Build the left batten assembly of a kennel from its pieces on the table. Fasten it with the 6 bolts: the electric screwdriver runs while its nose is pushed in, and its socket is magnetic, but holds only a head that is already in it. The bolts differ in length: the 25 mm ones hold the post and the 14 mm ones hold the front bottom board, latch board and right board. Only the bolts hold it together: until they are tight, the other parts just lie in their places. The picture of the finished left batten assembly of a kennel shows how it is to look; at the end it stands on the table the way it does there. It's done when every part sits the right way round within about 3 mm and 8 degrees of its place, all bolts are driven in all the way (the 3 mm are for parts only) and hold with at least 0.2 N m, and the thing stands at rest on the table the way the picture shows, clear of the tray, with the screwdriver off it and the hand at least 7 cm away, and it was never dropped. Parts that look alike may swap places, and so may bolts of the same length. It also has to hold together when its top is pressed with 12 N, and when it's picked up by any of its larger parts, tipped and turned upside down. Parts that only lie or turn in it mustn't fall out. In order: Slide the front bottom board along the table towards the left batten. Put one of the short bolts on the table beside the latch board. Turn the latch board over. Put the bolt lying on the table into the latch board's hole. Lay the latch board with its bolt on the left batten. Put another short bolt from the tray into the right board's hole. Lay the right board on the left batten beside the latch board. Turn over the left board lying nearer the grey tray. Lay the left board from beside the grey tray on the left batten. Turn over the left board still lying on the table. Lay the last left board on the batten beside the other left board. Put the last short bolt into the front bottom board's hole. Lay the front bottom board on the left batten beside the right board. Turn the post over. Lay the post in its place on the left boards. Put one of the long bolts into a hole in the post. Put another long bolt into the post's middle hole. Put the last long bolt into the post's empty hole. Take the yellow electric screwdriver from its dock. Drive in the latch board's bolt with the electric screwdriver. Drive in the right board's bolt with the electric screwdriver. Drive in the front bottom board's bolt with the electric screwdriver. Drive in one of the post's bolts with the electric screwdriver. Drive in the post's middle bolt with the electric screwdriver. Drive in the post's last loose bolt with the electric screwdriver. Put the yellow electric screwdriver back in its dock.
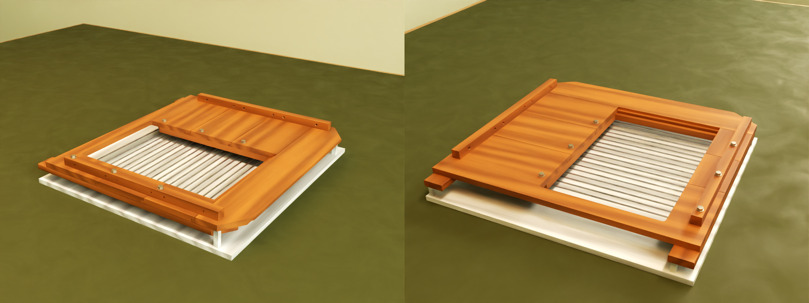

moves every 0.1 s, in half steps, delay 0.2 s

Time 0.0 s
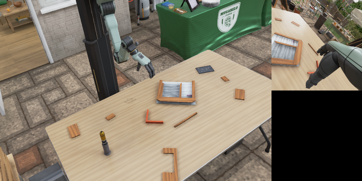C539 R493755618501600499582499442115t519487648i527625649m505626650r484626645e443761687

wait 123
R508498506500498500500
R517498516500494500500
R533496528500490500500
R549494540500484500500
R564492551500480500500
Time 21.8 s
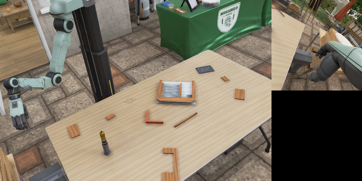C539 R295765520501600499523499403076t519508649i527604650m505604650r484605645e321751614

R529502486501494502500 B505500518
R529502484500496500500 B507500524
R528502488500496500500 B509500529
R531498491500494500500 B511500534
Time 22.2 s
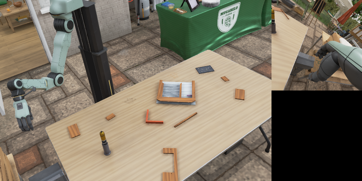C539 R307765514500600499531499405076t519508649i527604650m505604650r484605645e324751610

R529498492 B512500539
R529500492500496500500 B513500545
R528502494500494500500 B515501549
R526500497 B517501553
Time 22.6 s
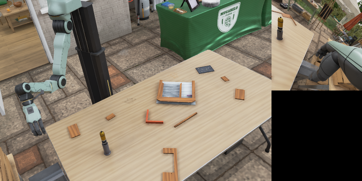C539 R329765503500600499544499410076t519508649i527604650m505604650r484605645e331751602

R522500498499496498500 B518501556
R518500499 B518501559
R518500499500498500500 B519501562
R516500500500498500500 B520501564
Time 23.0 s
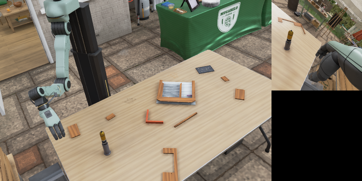C539 R356765495501600499559499419076t519508649i527604650m505604650r484605645e343751591

R515500500500496500500 B521501566
R513500501 B521501568
R509500504 B521501568
R507500504 B521502568
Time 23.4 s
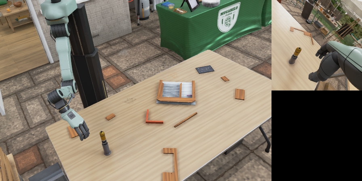C539 R396765490501600500577499436076t519508649i527604650m505604650r484605645e357750581

B521502569
B521502567
R495500497 B521501564
R493500496 B520501563
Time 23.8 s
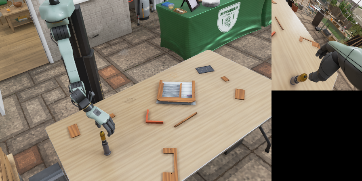C539 R432765494501600500589499454076t519508649i527604650m505604650r484605645e374751575

R490500494 B519501562
R493498498500502500500 B518501559
R493498496 B518501556
R490500493500502500500 B517501552
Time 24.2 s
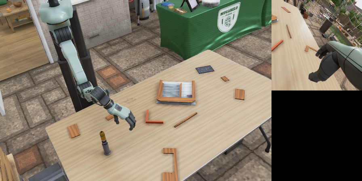C539 R460765502501600500596499472076t519508649i527604650m505604650r484605645e389750571

R486500487500504500500 B515501548
R484500486500504500500 B513501543
R482498486500504500500 B512501538
R481500484500504500500 B511501533
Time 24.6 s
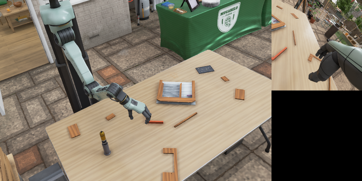C539 R481765511501600500599499485076t519508649i527604650m505604650r484605645e402750569

R482500480500504500500 B509501528
R481500478500504500500 B507501523
R480498479500504500500 B505501517
R478498479500506500500 B503501511
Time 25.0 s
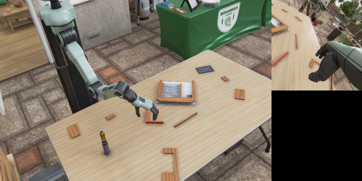C539 R491765516501600500600499492076t519508649i527604650m505604650r484605645e409751569

R477500477500506500500 B501501505
R478500479500504500500
R483500482500504500500
R490500488
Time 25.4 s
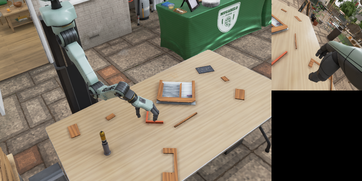C539 R490765513501600501600499491076t519508649i527604650m505604650r484605645e410751567

R496500495
R498498499
hold
hold
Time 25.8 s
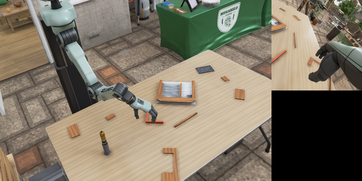C539 R488765511501600501599499489076t519508649i527604650m505604650r484605645e409751566

hold
hold
B500500500
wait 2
R500502500
R500510500e500510500
R500524500e500524500
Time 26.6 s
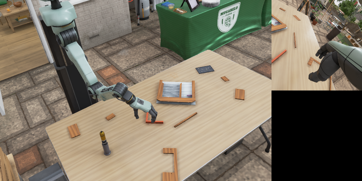C539 R488765511501600500599499489076t519508649i527604650m505604650r484605645e409751566

R500536500e500538500
R500544500e500548500
R500552500e500556500
R500560500e501564498
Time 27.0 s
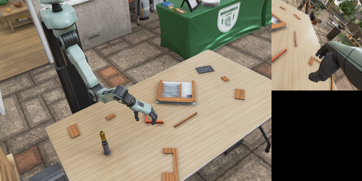C539 R488770511501600500599499489076t519508649i527604650m505604650r484605645e408755567

R500566500e503572497
R500566500e505580495
R500564500e506584492
R500562500e509588489
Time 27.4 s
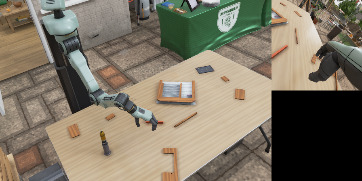C539 R488783511501600500599499489076t519508649i527604650m505604650r484605645e408767567

R500554500e511588487
R500546500e514584484
R499534498e514576482
R499522498e514564482
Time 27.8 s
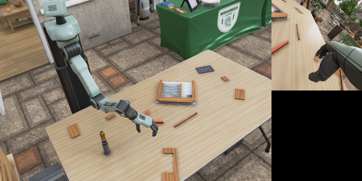C539 R488798511501600500599499489076t519508649i527604650m505604650r484605645e407778569

R500510500e512548484
Re511530489
hold
hold
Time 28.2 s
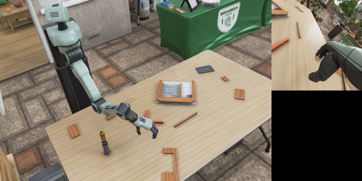C539 R488803511501600500599499489076t519508649i527604650m505604650r484605645e408786567

hold
hold
hold
hold
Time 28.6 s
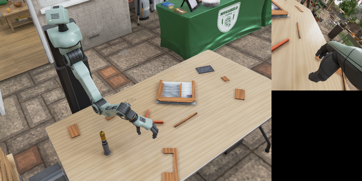C539 R488802511501600500599499489076t519508649i527604650m505604650r484605645e409788566

R503500497
R510500493
R524498483
R542500472
R556500462
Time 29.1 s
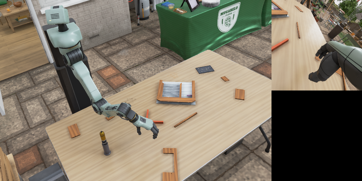C539 R489802511501600501599499489076t519508649i527604650m505604650r484605645e409787566

R566502455
R571506451
R568510454498498499500
R563512458
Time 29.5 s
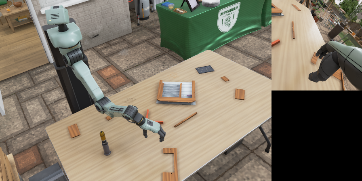C539 R501803503500600501599500490076t519508649i527604650m505604650r484605645e417779559

R554514462
R547514466
R542514472
R535512478499500496500
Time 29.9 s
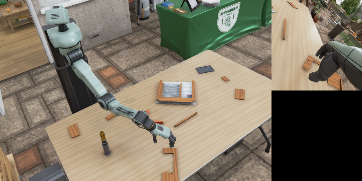C539 R515806493499600501600501491076t519508649i527604650m505604650r484605645e426764552

R524510483
R514504490
R505500496
hold
